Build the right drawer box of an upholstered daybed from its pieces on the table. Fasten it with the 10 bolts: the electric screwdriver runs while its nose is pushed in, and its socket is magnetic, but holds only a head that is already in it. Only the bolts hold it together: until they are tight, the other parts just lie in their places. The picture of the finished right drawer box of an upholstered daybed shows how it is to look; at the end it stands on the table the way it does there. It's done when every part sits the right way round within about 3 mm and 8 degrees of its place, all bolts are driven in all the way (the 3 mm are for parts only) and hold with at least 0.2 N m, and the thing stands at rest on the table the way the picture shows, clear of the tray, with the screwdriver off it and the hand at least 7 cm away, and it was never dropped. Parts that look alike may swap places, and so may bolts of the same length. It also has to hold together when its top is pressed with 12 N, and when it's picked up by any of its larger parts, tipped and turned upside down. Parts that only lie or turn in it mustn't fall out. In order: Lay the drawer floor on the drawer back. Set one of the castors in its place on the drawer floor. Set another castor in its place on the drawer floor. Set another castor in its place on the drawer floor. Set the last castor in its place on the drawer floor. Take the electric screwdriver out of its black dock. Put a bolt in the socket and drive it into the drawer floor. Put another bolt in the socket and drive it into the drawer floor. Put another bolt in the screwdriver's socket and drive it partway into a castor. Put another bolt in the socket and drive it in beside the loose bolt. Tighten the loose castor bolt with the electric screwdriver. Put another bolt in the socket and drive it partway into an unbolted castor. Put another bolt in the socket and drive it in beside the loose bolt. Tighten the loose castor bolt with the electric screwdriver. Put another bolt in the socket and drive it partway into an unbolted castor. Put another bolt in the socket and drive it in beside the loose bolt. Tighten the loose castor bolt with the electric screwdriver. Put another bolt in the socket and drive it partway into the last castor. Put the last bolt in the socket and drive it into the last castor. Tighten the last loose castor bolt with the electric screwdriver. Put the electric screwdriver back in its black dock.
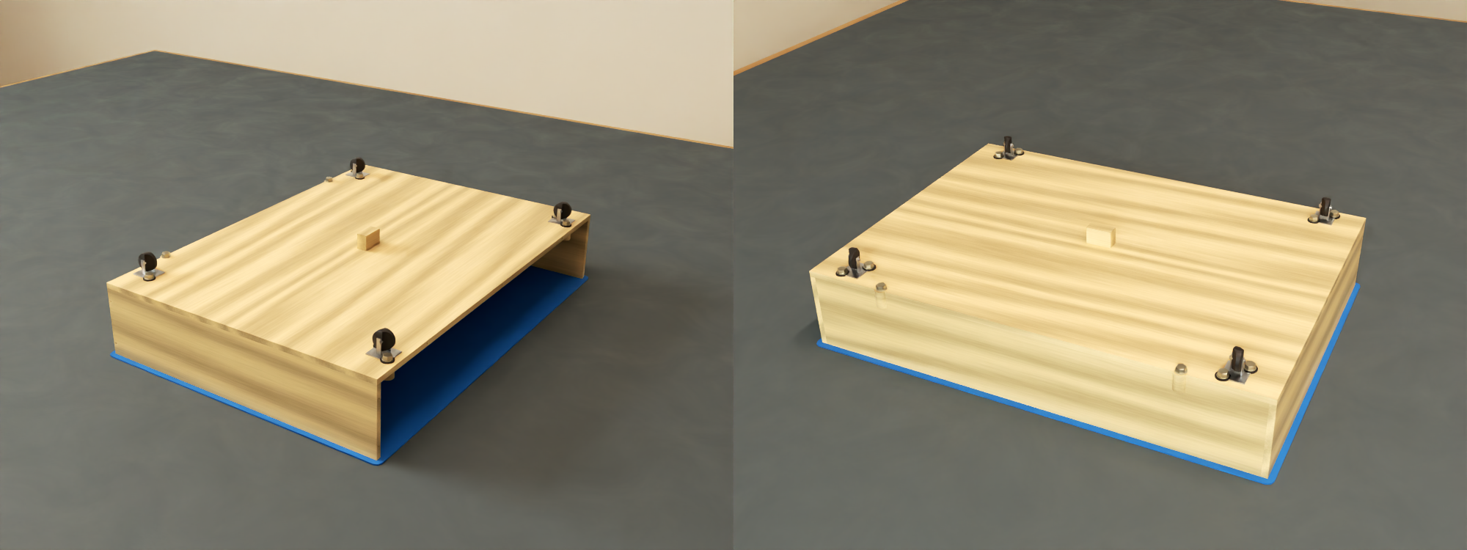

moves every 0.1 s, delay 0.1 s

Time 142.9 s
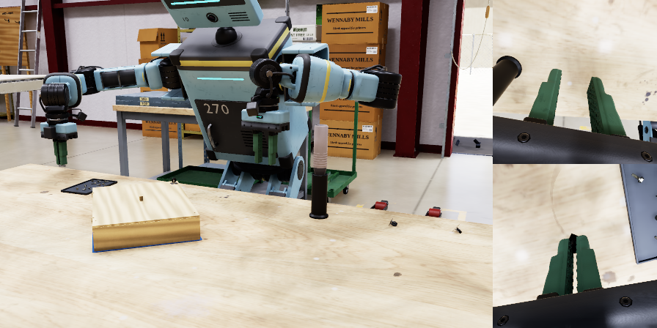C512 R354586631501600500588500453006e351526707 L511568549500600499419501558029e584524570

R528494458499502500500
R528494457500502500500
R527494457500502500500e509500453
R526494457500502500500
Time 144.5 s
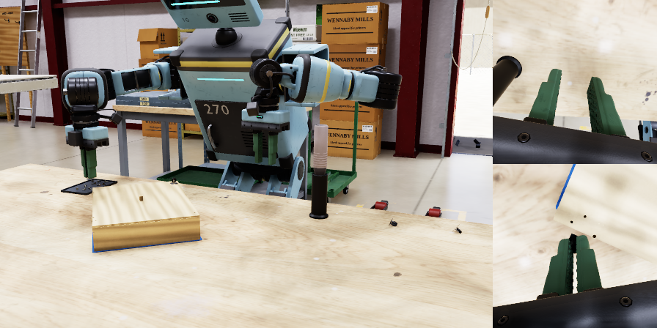C512 R399579558501600500582499443006e386526633 L511568549500600499419501558029e584524570

R500507500
hold
hold
hold
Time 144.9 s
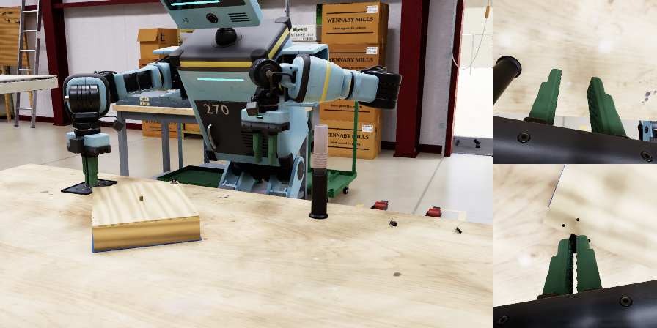C512 R400582557500600499582499443006e387528633 L511568549500600499419501558029e584524570

R499500500
hold
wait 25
R501501501
R503502504e497498502
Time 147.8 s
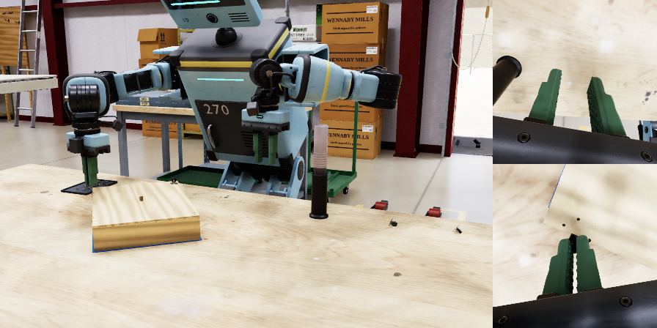C512 R400582557501600499582499443006e387528633 L511568549500600499419501558029e584524570

R504503506
R505504508
R506507509
R503505504
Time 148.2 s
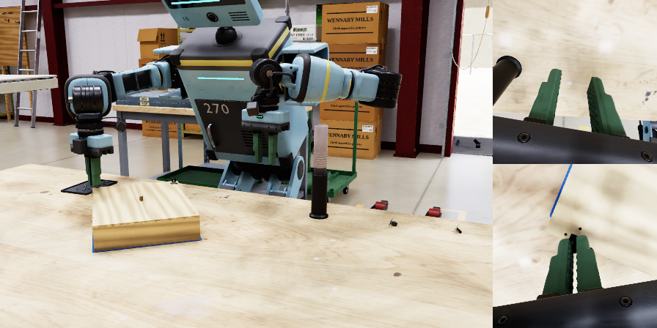C512 R401584559500600499582499443006e385528634 L511568549500600499419501558029e584524570

R501505501
R501503500501500500500
hold
hold
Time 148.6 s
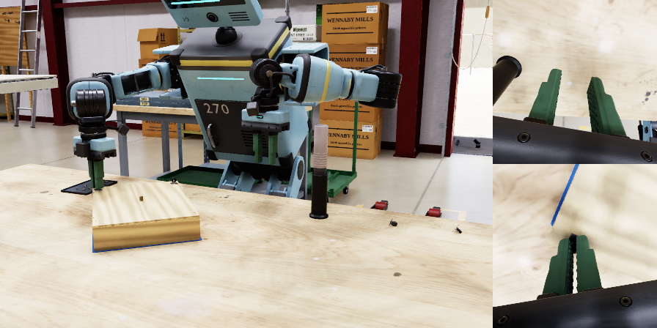C512 R402586560500600500582500443006e385530635 L511568549500600499419501558029e584524570

hold
hold
hold
R500501500
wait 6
R500501500500500500523
hold
hold
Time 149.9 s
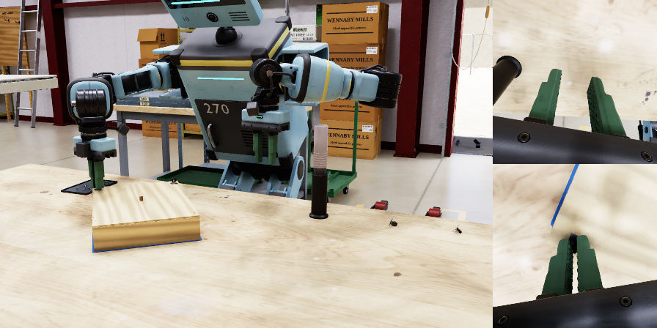C512 R402586560501600500582500443014e385530635 L511568549500600499419501558029e584524570

hold
hold
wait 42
R500497500 L500497500
R499491501 L500491500
